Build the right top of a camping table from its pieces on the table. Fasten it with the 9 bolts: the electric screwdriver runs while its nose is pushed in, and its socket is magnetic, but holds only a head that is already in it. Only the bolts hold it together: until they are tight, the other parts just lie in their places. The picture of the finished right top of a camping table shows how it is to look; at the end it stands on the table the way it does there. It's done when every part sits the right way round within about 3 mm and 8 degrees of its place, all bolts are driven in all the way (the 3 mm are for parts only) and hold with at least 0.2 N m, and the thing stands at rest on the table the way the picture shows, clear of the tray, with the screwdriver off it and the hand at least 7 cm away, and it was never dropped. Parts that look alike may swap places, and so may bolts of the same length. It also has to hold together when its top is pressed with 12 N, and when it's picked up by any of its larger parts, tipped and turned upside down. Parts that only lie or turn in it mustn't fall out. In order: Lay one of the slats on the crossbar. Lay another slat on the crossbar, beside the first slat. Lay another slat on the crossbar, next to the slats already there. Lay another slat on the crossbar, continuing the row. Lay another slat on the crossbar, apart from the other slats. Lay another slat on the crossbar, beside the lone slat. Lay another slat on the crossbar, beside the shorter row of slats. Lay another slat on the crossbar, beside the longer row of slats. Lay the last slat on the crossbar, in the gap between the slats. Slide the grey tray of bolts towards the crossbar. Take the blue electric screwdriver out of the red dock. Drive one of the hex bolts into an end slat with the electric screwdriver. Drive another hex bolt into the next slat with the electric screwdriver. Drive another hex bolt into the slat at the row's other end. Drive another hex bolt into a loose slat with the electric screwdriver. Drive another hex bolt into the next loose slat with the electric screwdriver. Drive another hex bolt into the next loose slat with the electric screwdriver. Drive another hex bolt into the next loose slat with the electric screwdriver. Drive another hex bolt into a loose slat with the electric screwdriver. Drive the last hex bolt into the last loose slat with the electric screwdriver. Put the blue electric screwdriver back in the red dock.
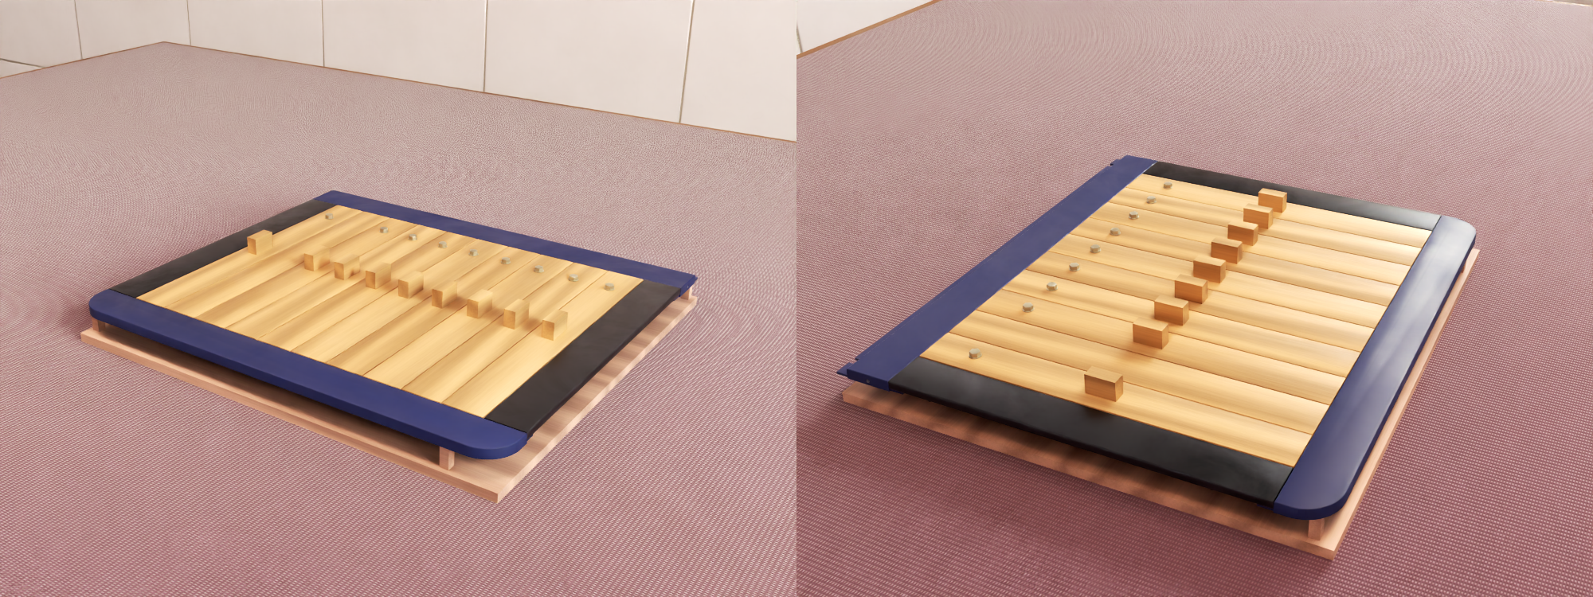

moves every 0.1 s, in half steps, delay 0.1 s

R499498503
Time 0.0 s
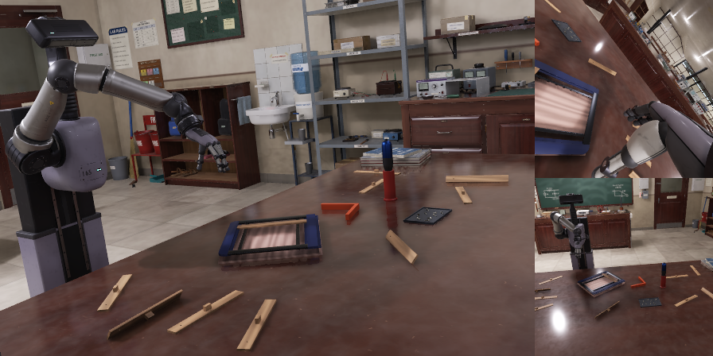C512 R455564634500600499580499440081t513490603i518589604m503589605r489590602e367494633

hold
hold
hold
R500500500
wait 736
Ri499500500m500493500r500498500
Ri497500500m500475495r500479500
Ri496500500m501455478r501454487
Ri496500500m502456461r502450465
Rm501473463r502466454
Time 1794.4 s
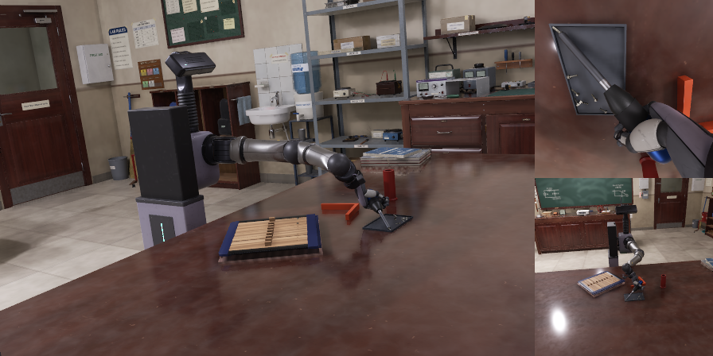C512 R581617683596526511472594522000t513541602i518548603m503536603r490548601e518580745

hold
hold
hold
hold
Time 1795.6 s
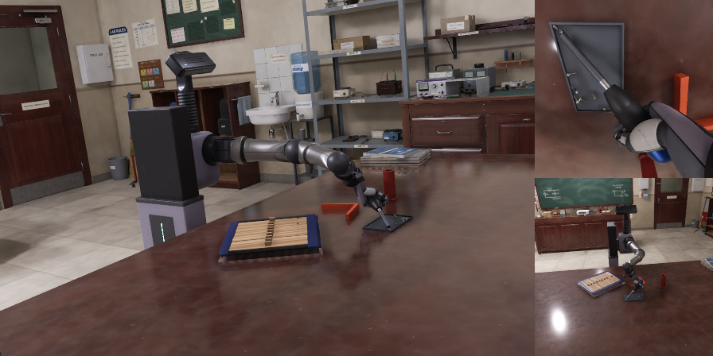C512 R581615684596526511472594522000t513541602i518548603m503536603r490548601e519580747

R498482520
Ri499492497
hold
hold
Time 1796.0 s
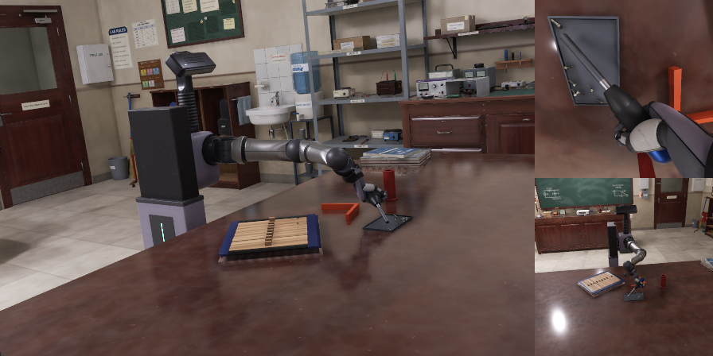C512 R581612687596526511472594522000t513541602i518548603m503536603r490548601e521580750

Rt499509496
hold
hold
Rt500508497
Rm501498499
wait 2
Rm500497498
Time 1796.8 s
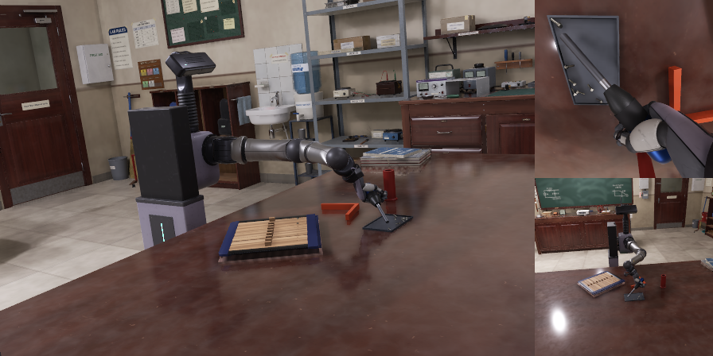C512 R581612687596526511472594522000t513541602i518548603m504536603r490548601e521580750

Rt499509496m500496498
hold
Rm501500500
Rm501500501
Rm500499500
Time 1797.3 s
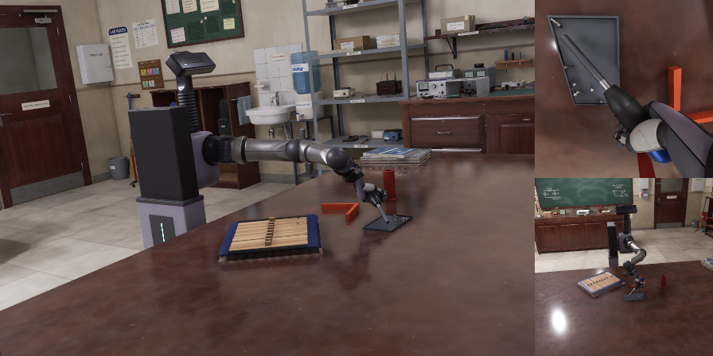C512 R581612687596526511472594522000t513541602i518548603m503535603r490548601e521580750

Rm500496498
hold
Rm501499499
Rm501500500
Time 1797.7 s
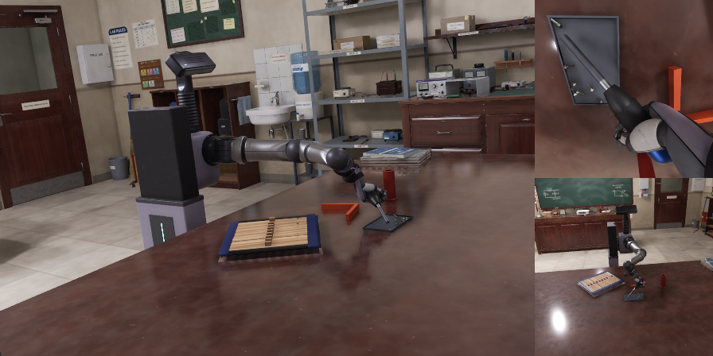C512 R581612687596526511472594522000t513541602i518548603m503535603r490548601e521580750

hold
Rm500496498
hold
hold
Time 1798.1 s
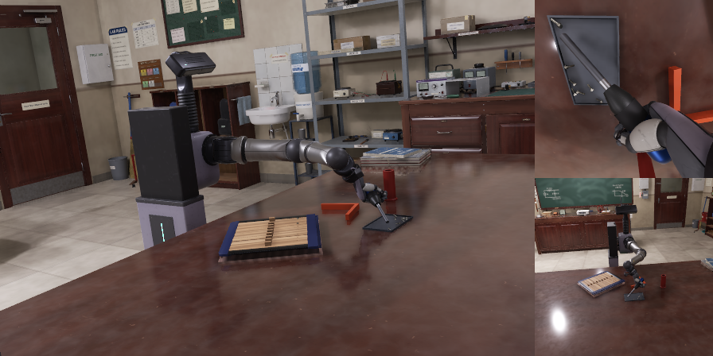C512 R581612687596526511472594522000t513541602i518548603m504536603r490548601e521580750

Rm501500500
hold
hold
Rt499508497m500496498
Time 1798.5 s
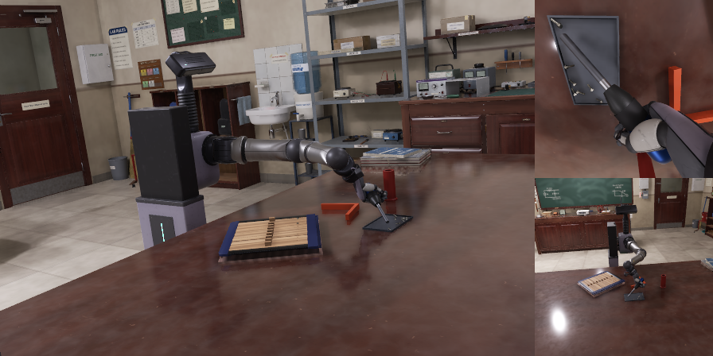C512 R581612687596526511472594522000t513541602i518548603m504536603r490548601e521580750

hold
hold
Rm501500500
hold
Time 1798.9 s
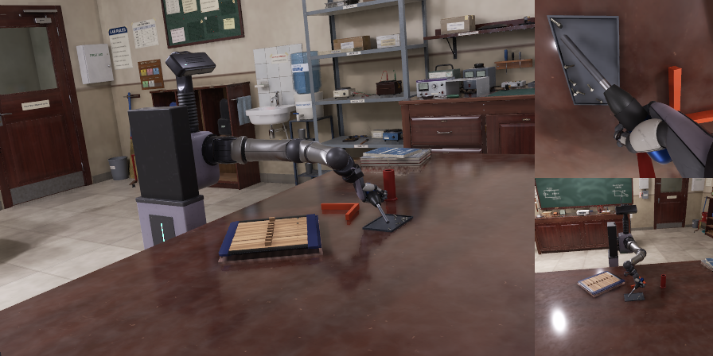C512 R581612687596526511472594522000t513541602i517548603m503535603r490548601e521580750

hold
Ri500493497m500496498
hold
Rm500497498
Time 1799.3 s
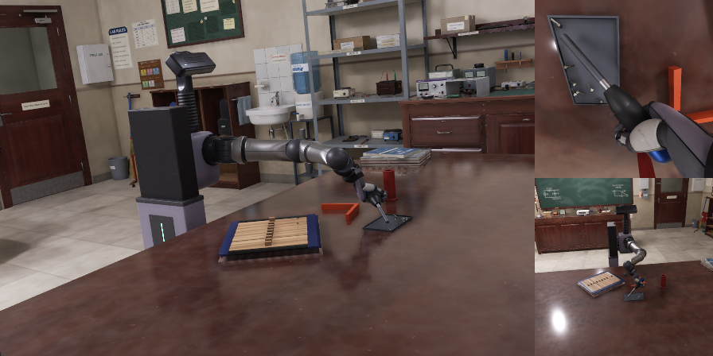C512 R581612687596526511472594522000t513541602i518548603m503536603r490548601e521580750

Rt499509496m501500500
Ri499493498
hold
Rt499508497m500496498
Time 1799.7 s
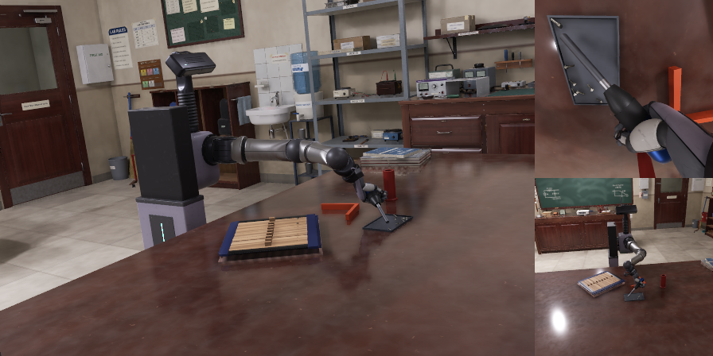C512 R581612687596526511472594522000t513541602i518549603m504537603r490548601e521580750

Rm500495497
Rm500497498
Rm501499500
Rt499509496m500497499
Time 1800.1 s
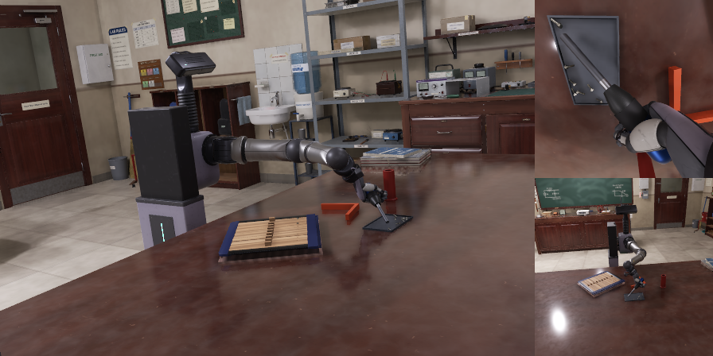C512 R581612687596526511472594522000t513541602i517548603m504535603r490548601e521580750

Rm500499500
Rm500497498
Rm500498499
Rm501500500
hold
Rm501499500
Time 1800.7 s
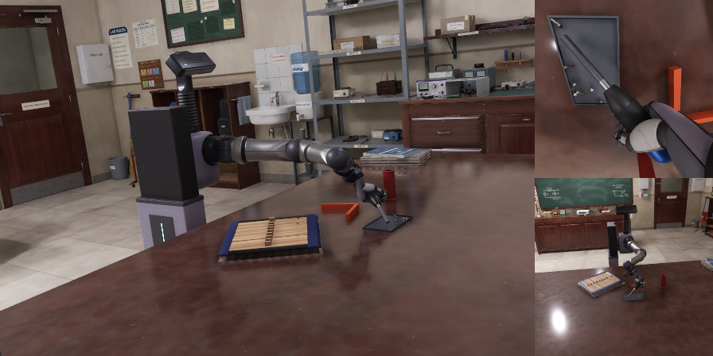C512 R581612687596526511472594522000t513541602i517549603m503536603r490548601e521580750

Rt499508497m500496498
Rm500495497
Rm500497498
Rm500499500
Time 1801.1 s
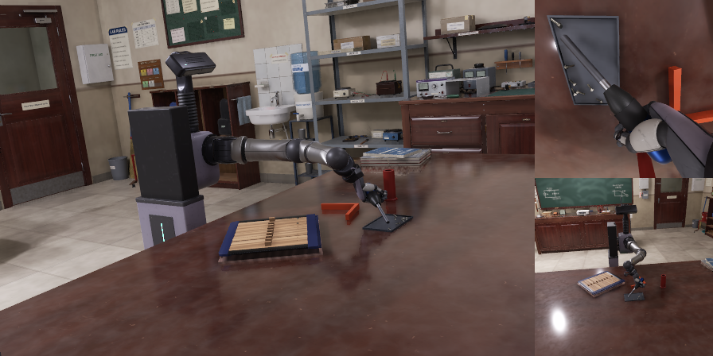C512 R581612687596526511472594522000t513541602i517548603m504535603r490548601e521580750

Rt499509496m500497499
Rm501500500
hold
hold
Rm500496498
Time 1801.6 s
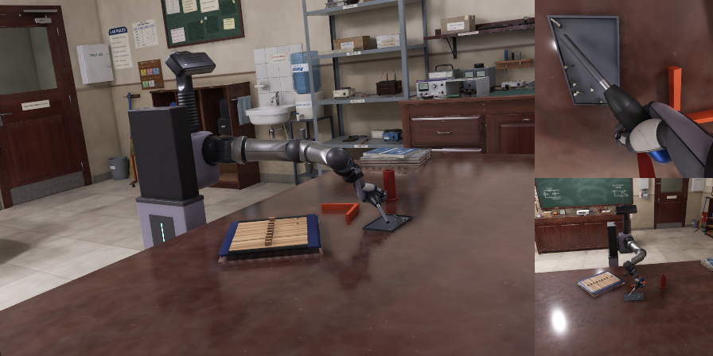C512 R581612687596526511472594522000t513541602i517548603m504536603r490548601e521580750

Rm500495497
Rm500496498
Rm500499500
Rm500498499
Rm501500500
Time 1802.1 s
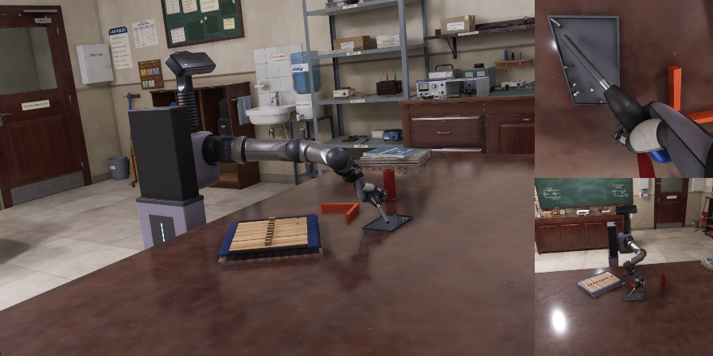C512 R581612687596526511472594522000t513541602i517548603m503535603r490548601e521580750

hold
hold
Rt499508497m500496498
Rm500495497
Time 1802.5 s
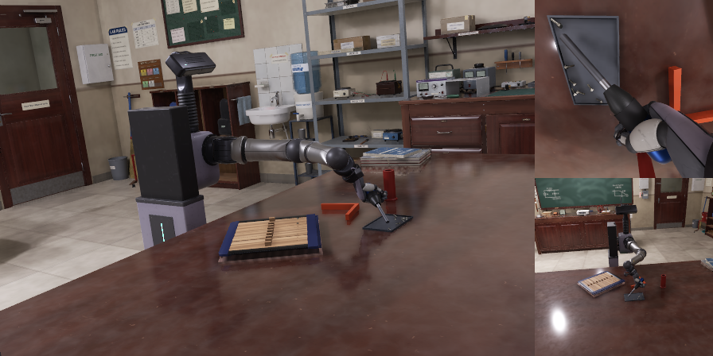C512 R581612687596526511472594522000t513541602i517549603m504536603r490548601e521580750

Rm500497498
Rm501500500
Rm500498499
Rm500499500
Rm500497498
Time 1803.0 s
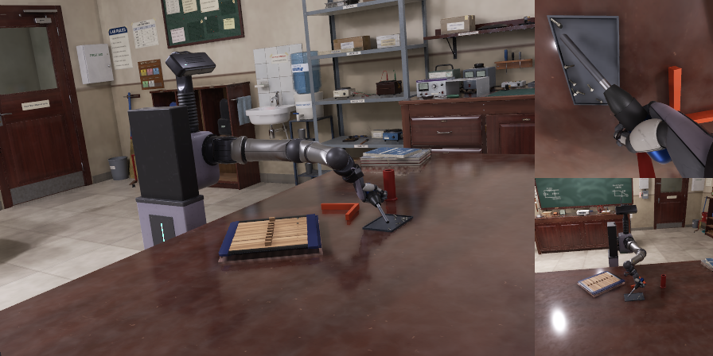C512 R581612687596526511472594522000t513541602i517548603m504536603r490548601e521580750

Rm500498499
Rm501500500
hold
hold
Rm500497498
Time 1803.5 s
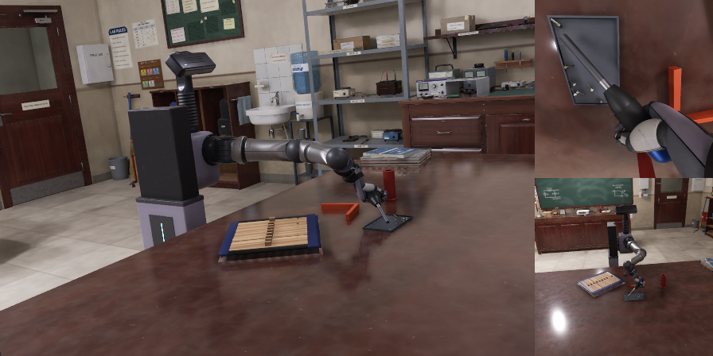C512 R581612687596526511472594522000t513541602i517549603m504536603r490548601e521580750

Rm500495497
Rm500496498
R496498500498498501500m500499500
R488502500496494500500m500497499
R481506499496490500500m500498499
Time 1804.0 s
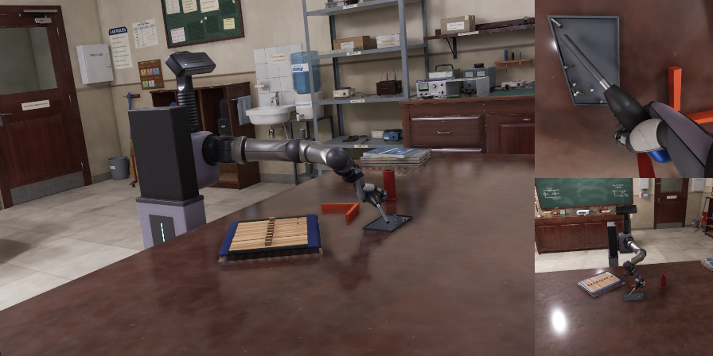C512 R580612687596526512472594521000t513541602i517548603m504536603r490548601e521580750

R474510499493486500500m500499499
R471514498493484500500t499509496m500499500
R470514496493482500500
R474514494494484501500m501500500
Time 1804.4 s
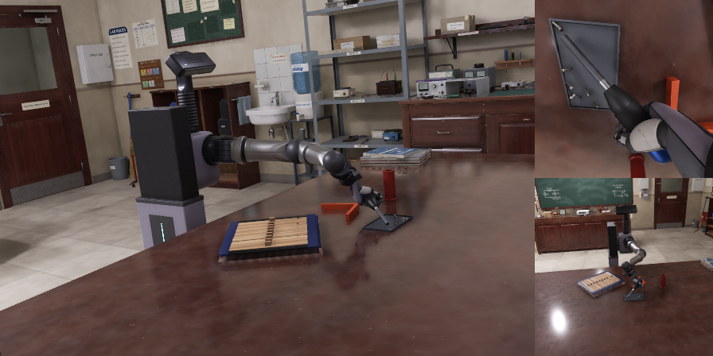C512 R576615686595526519471595515000t513541602i517549603m503536603r490548601e520580749

R481514495496488500500
R489512497m500498499
R495510499m500496498
hold
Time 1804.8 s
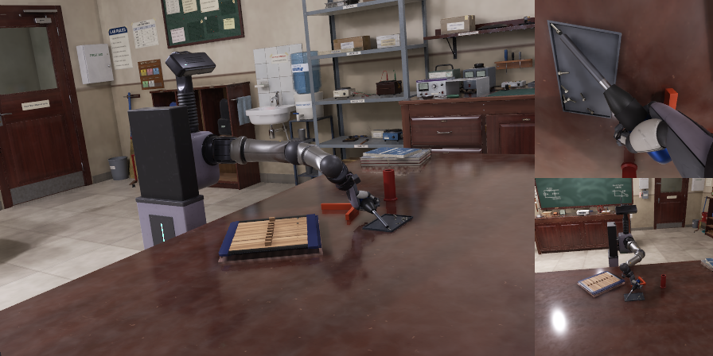C512 R574617686594526523471595513000t513541602i517549603m503536603r490548601e519581747

Rm501500500
R499498503499500503500
R499498503t499508497
Rm500496498
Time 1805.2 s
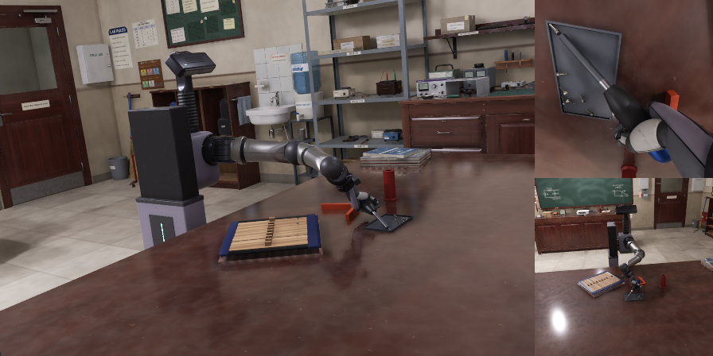C512 R574618685594526524470595512000t513541602i517549603m504537603r490548601e519581747

hold
hold
Rm501501501
hold
Rm501500500
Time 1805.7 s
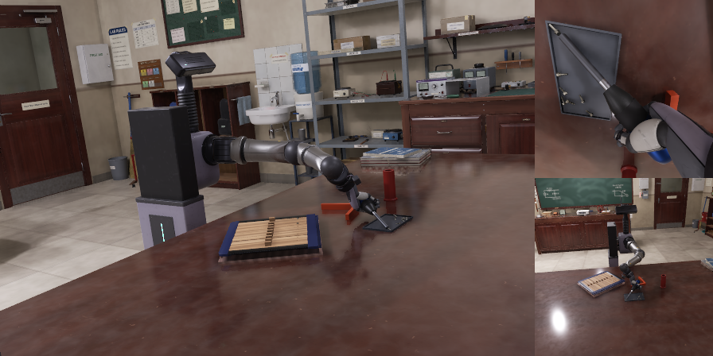C512 R574618685593527524470595512000t513541602i517548603m503536603r490548601e519581747

Rm500496498
Rm500495497
Rm500497498
Rm500499500
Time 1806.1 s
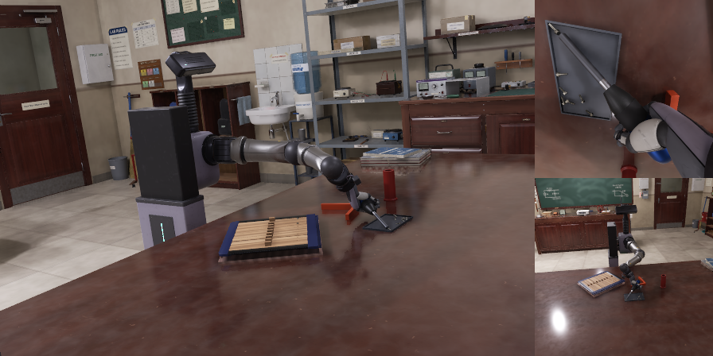C512 R574618685593527524470595512000t513541602i517548603m503536603r490548601e519581747

Rt499509496m500497498
Rm501500500
Rm501500500
R499496503500500500500
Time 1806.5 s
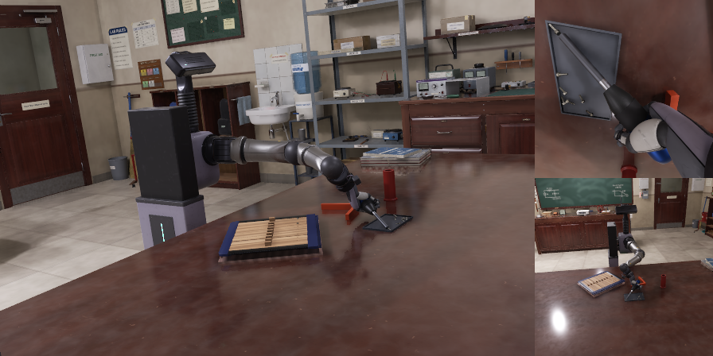C512 R574618685593527524470595512000t513541602i517548603m504536603r490548601e519581747

Rt499508497m500496498
hold
Rm500497499
Rm501501501
